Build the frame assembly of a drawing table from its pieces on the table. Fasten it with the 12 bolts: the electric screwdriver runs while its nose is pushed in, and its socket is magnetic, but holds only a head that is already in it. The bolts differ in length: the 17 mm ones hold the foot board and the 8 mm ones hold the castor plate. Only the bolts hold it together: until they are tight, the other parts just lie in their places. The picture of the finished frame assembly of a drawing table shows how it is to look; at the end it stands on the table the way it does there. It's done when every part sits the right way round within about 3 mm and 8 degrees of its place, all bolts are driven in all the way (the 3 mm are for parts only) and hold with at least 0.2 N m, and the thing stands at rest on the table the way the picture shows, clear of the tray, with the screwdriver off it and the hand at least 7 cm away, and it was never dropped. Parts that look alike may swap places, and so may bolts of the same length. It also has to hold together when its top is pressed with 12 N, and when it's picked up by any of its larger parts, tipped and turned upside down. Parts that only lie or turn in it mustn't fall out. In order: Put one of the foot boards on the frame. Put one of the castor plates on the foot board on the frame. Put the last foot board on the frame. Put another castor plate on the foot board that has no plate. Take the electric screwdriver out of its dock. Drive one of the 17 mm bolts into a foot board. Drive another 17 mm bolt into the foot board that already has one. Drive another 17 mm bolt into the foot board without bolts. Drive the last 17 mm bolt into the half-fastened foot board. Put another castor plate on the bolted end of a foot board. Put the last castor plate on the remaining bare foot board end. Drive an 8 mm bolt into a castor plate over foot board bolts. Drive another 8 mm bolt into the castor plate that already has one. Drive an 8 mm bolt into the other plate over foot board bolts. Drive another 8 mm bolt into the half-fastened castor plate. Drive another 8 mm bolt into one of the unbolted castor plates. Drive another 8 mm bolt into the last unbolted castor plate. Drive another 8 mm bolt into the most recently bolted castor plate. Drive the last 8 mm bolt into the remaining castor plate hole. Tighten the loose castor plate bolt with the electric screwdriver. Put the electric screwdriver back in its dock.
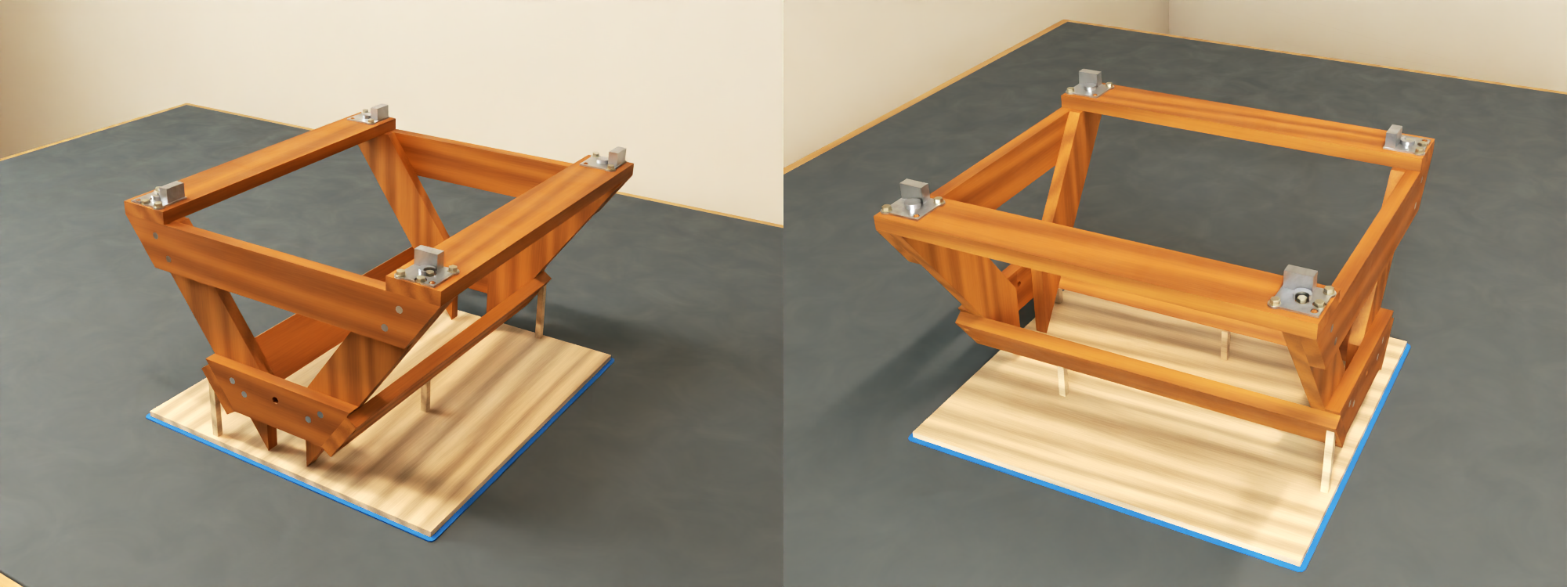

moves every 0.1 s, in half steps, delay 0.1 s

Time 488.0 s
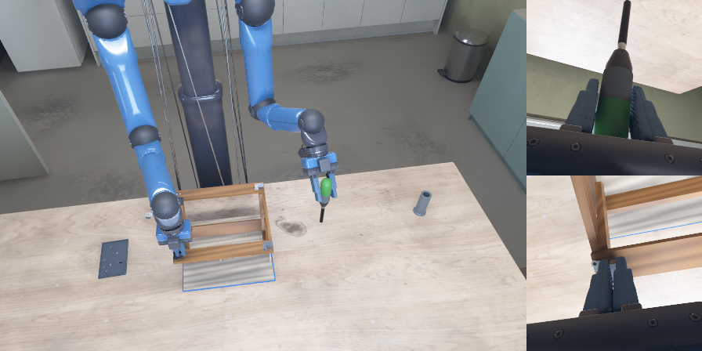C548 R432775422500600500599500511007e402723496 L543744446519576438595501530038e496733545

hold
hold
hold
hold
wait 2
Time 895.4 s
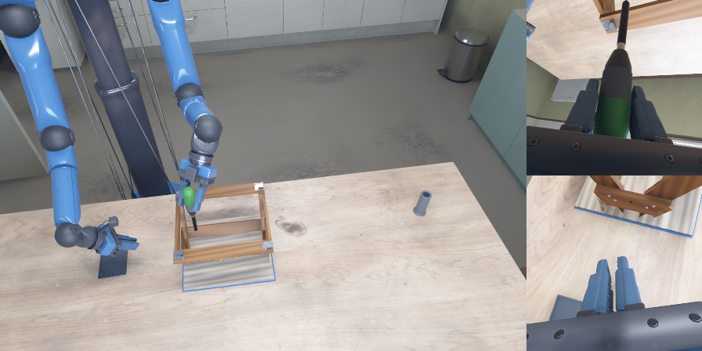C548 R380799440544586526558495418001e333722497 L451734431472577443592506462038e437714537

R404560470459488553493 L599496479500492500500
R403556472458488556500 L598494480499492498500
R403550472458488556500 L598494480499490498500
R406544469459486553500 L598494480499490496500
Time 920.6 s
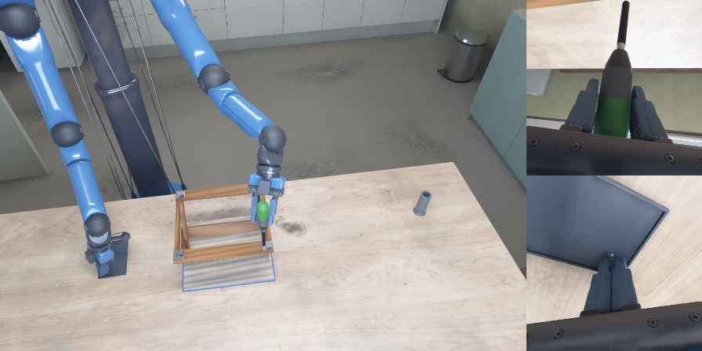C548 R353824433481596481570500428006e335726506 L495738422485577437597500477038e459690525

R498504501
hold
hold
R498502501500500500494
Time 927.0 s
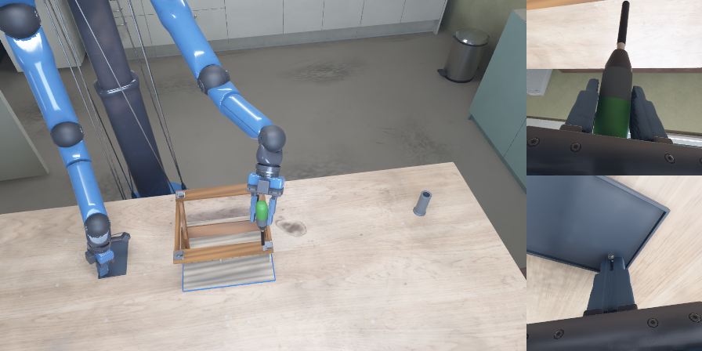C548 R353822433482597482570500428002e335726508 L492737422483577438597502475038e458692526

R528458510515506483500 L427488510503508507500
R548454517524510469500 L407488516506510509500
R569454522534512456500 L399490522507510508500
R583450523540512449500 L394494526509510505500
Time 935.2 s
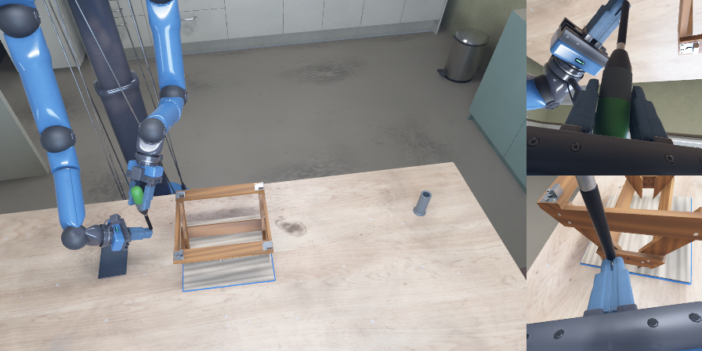C548 R402783447576551540547499412001e335719492 L402746444474576440591499460038e416727555

hold
hold
hold
hold
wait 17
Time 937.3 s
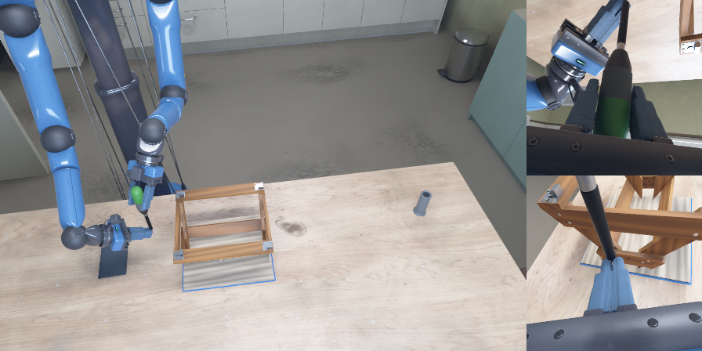C548 R402783447576551540547499412001e335719492 L402746444474576440591499460038e416727555

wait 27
R501500502500500500515
R500500500500500500507
hold
hold
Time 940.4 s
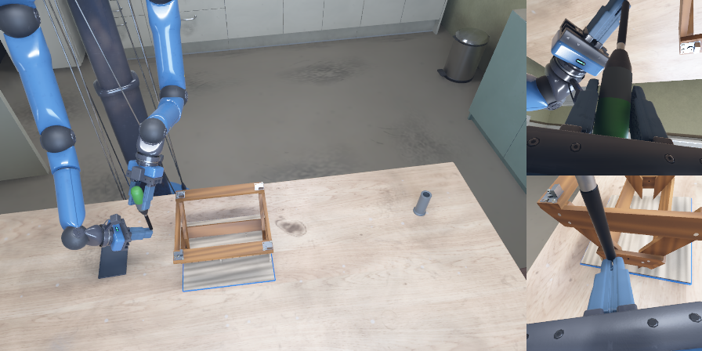C548 R402783447576551540547499412015e335719492 L402746444474576441591499460038e416727555

hold
hold
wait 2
L501494502
L499482503
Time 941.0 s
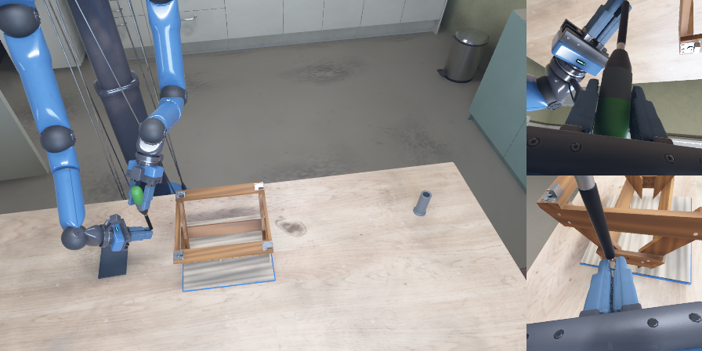C548 R402783447576551540547499412007e335719492 L402745444474576441591499460038e416727555

L506468504
R499500503 L526456511501500502500
L552454522501498502500
L576464534503496501500
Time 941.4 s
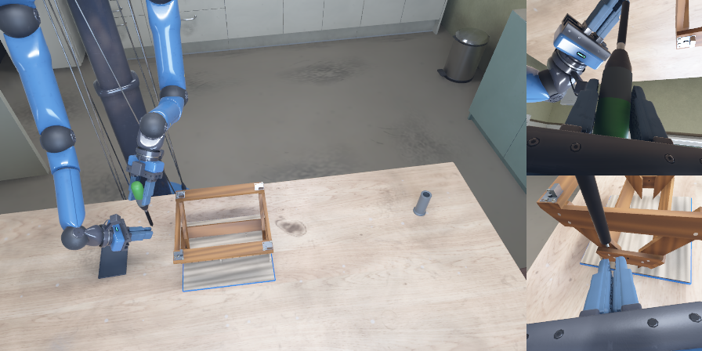C548 R402783447576551540547499412007e335719492 L406738446474576441592500460038e418726554

L593478542503496501500
L600488546503496503500
L601494548503494503500
L599494548503494501500
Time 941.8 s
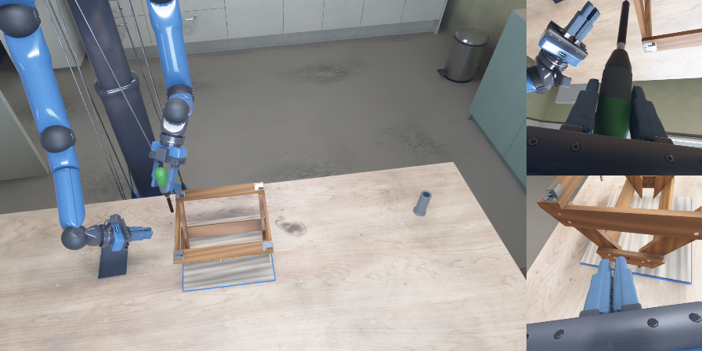C548 R402783447576551540547499412007e335719492 L426734455475577442593503463038e425727558

L597496549504496499500
L599498548502496499500
L599498546500494500500
L599496546500494500500
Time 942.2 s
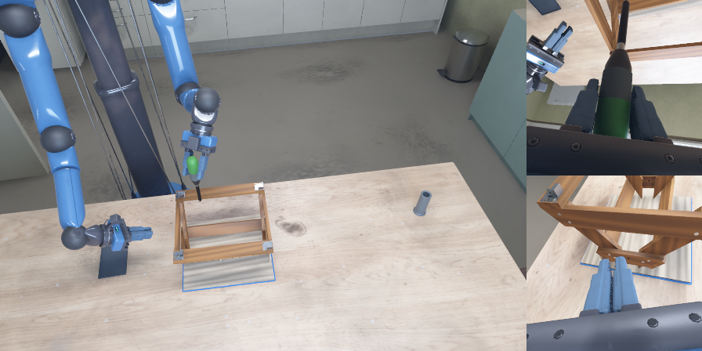C548 R402783447576551540547499412007e335719492 L451734466477578442594503467038e431728562

L599496546500494500500
L599496546499492498500
L599498546499492496500
L598500545497490497500
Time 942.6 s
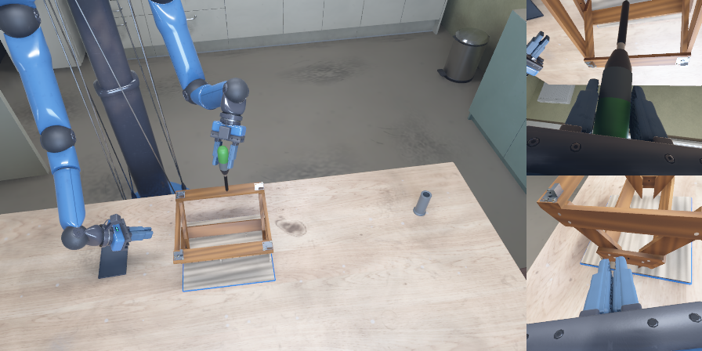C548 R402783447576551540547499412007e335719492 L473733476481578440596502472038e438727564

L586506541497490497500
L562520531497494497500
L537530517497496497500
L514532507
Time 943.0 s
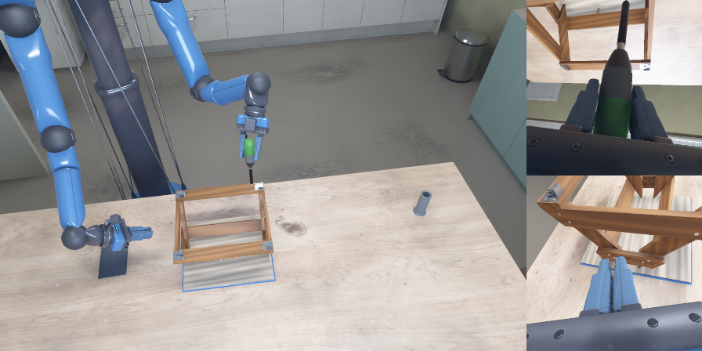C548 R402783447576551540547499412007e335719492 L488738483485576437597500477038e442727567

L501524502
hold
hold
hold
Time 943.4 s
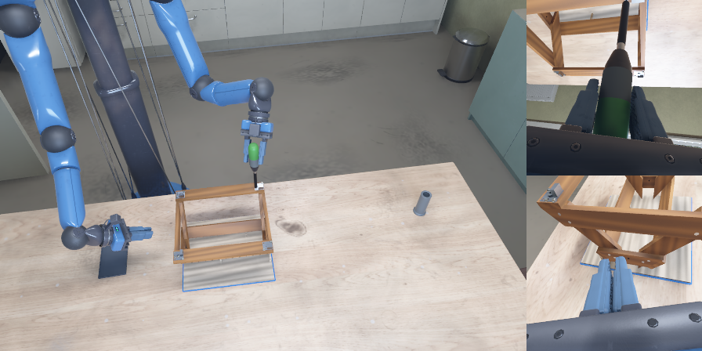C548 R402783447576551540547499412007e335719492 L488741483486576437597500477038e441728568

hold
hold
L500498500
hold
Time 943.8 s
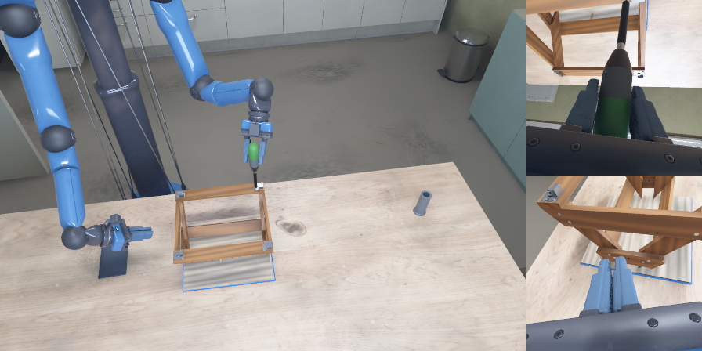C548 R402783447576551540547499412007e335719492 L488741483486576437597500477038e441727568

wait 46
L499498503
L499500503
L499502503
L499502503
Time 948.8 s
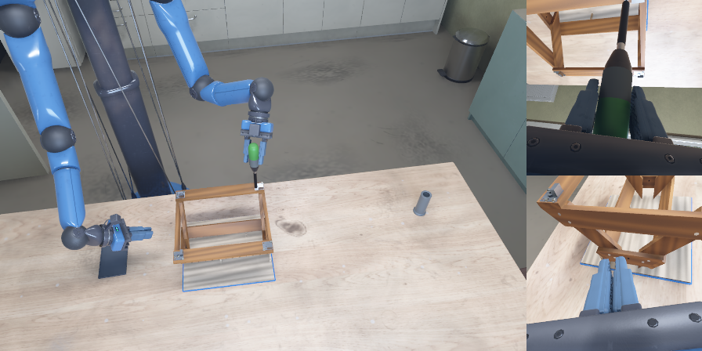C548 R402783447576551540547499412007e335719492 L488742483486576437597500477038e440728568

hold
L498502501
hold
L501502502
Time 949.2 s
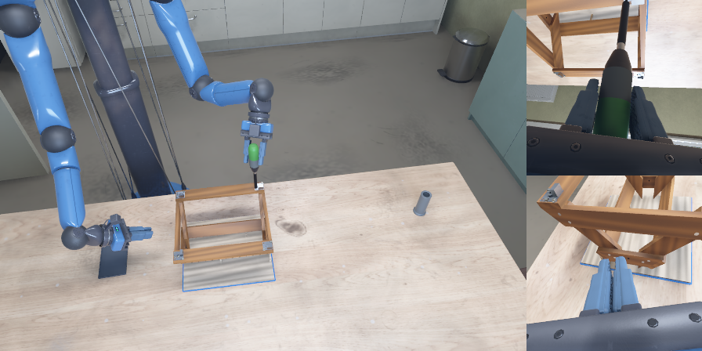C548 R402783447576551540547499412007e335719492 L488742483486576437597500477038e440728569

L501502502
hold
L498500501
L498500501
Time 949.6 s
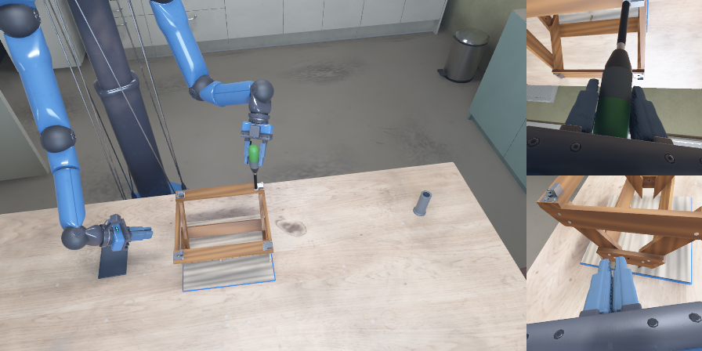C548 R402783447576551540547499412007e335719492 L488743483486576437597500477038e440728569

L501500502
L501500502
hold
hold
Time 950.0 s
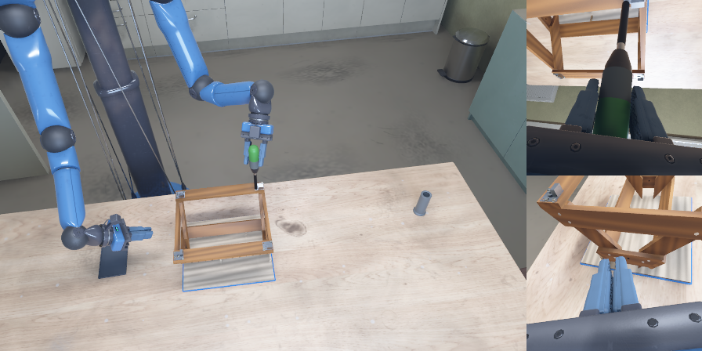C548 R402783447576551540547499412007e335719492 L488744483485576437597500477038e440728569

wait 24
L500504500
L498510501
L498514501
hold
hold
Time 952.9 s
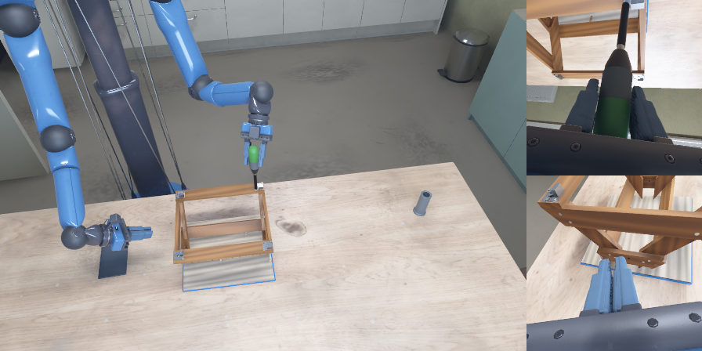C548 R402783447576551540547499412007e335719492 L488744483486576436597499477038e439728569

hold
hold
hold
L500508500
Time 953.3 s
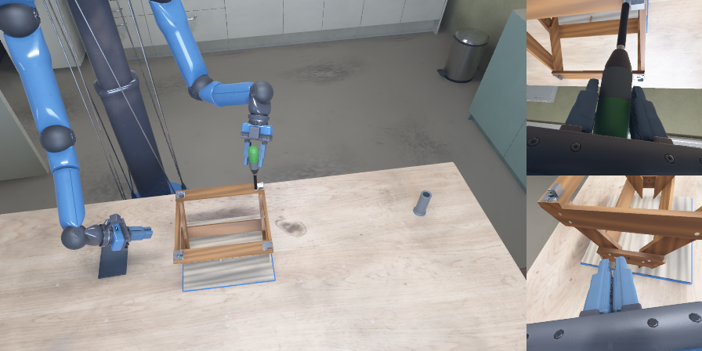C548 R402783447576551540547499412007e335719492 L488744483486576437597499477038e440728569

hold
hold
R502500499
hold
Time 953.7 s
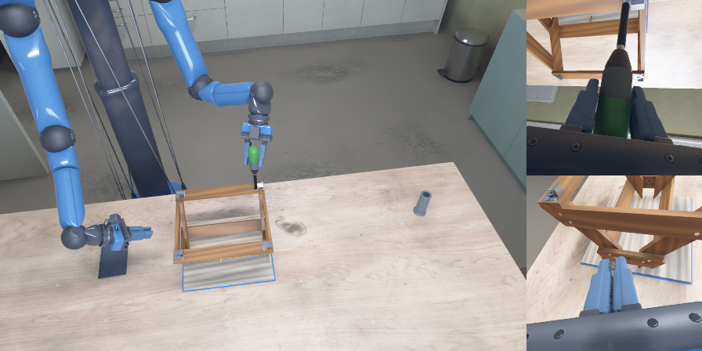C548 R402783447576551540547499412007e335719492 L488745483486576437597499477038e440728569

hold
hold
hold
hold
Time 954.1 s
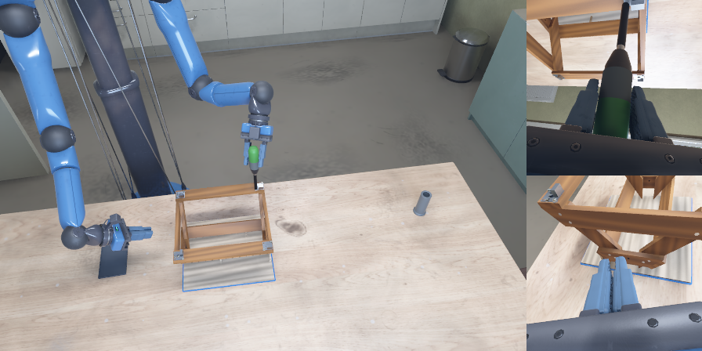C548 R402783447576551540547499412007e335719492 L488745483486576437597499477038e440728569

L500508500
hold
hold
hold
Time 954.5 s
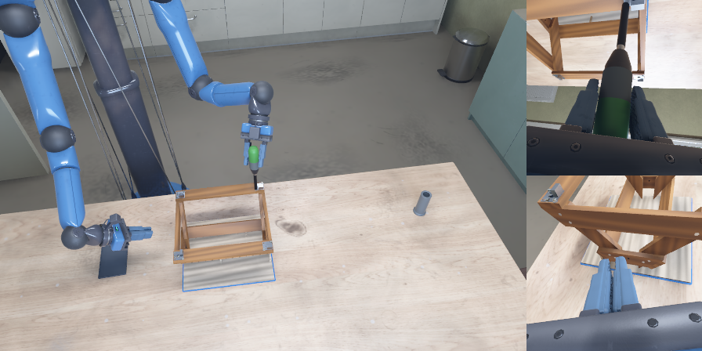C548 R402783447576551540547499412007e335719492 L488745483486576437597499477038e440728569

hold
L500508500
hold
hold
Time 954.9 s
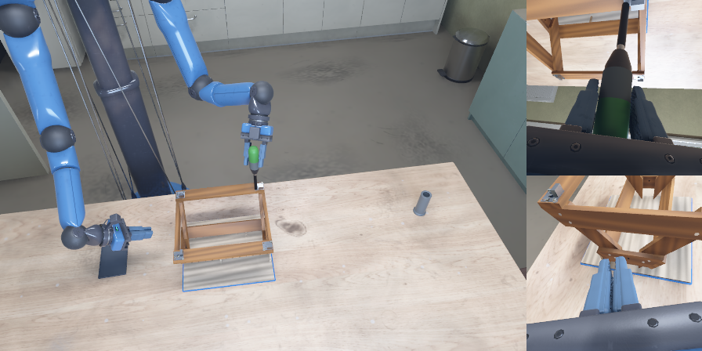C548 R402783447576551540547499412007e335719492 L488745483486576437597499477038e440728569

hold
hold
hold
hold
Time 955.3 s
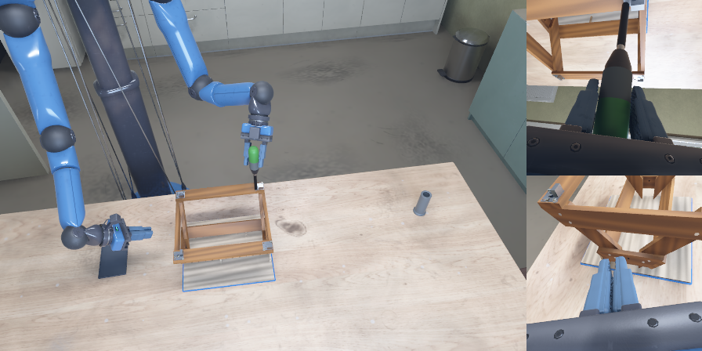C548 R402783447576551540547499412007e335719492 L488745483486576437597499477038e439728569

hold
hold
hold
L500508500
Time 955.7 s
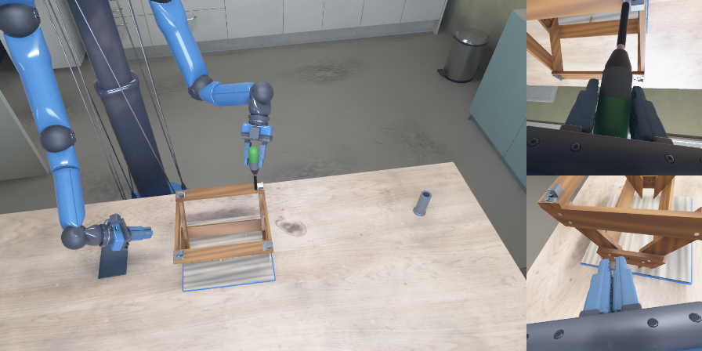C548 R402783447576551540547499412007e335719492 L488745483486576437597499477038e439728569

hold
hold
hold
hold
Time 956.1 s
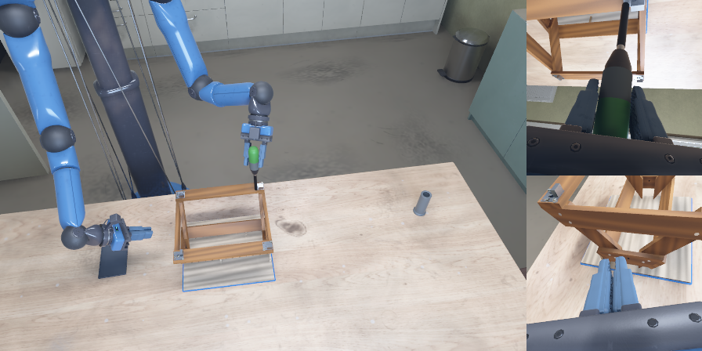C548 R402783447576551540547499412007e335719492 L488745483486576437597499477038e439728569

hold
hold
hold
hold
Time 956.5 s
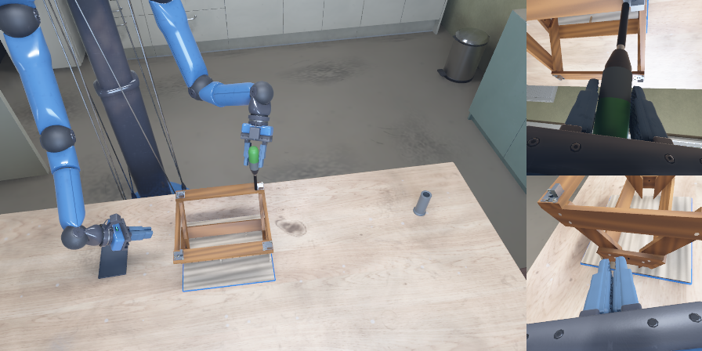C548 R402783447576551540547499412007e335719492 L488745483486576437597499477038e439728569

hold
hold
hold
hold
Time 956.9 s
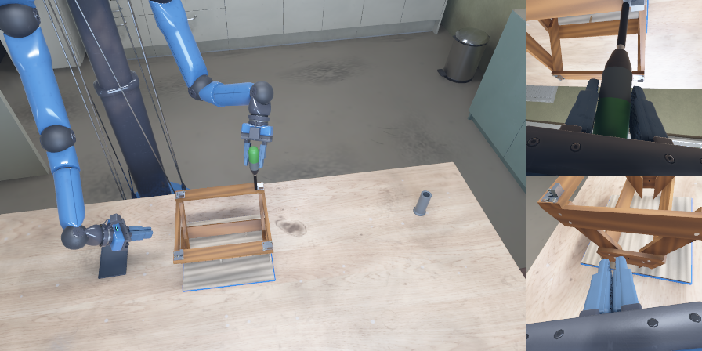C548 R402783447576551540547499412007e335719492 L488745483486576437597499477038e439728569

hold
hold
hold
hold
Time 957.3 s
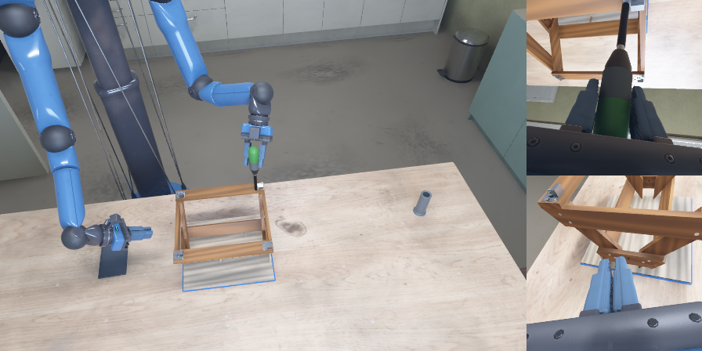C548 R402783447576551540547499412007e335719492 L488745483486576437597499477038e439728569

hold
hold
hold
hold
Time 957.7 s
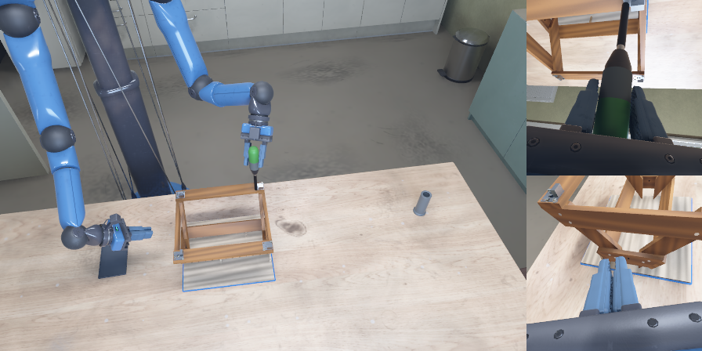C548 R402783447576551540547499412007e335719492 L488745483486576437597499477038e439728569

hold
hold
hold
hold
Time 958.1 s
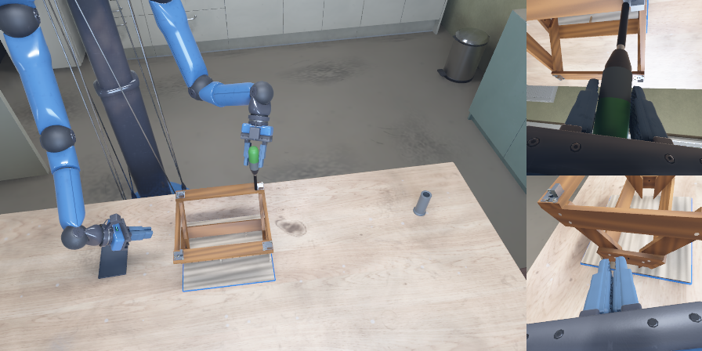C548 R402783447576551540547499412007e335719492 L488745483486576437597499477038e439728569

hold
hold
hold
hold
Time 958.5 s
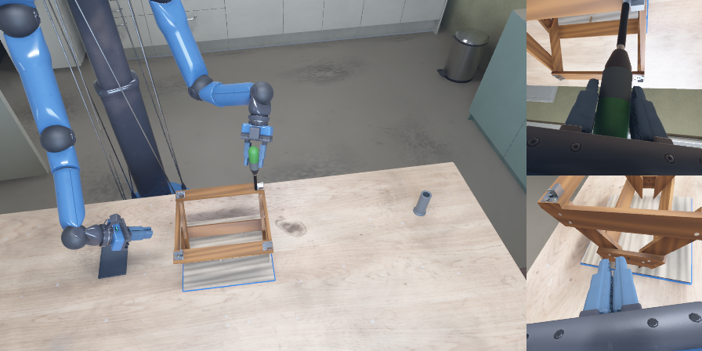C548 R402783447576551540547499412007e335719492 L488745483486576437597499477038e439728569

hold
hold
hold
hold
